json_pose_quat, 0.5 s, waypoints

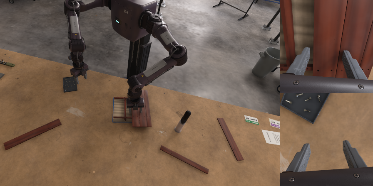R 531 18 110, 0 0 -100, -100 -9 0, 60. L 410 435 46, -8 9 -99, -71 70 12, 60. Base. Camera 955 803 1038, -53 -35 -77, -67 74 12
{"right": {"position": [0.531, 0.018, 0.110], "rotation": [0.002, -0.740, 0.673, -0.002], "gripper": 0.060}, "left": {"position": [0.410, 0.435, 0.046], "rotation": [0.019, 0.384, -0.921, -0.055], "gripper": 0.060}, "base": [0.000, 0.000, 0.000]}

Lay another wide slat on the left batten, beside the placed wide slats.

{"left": {"position": [0.407, 0.428, 0.073], "rotation": [0.021, 0.269, -0.962, -0.045]}}
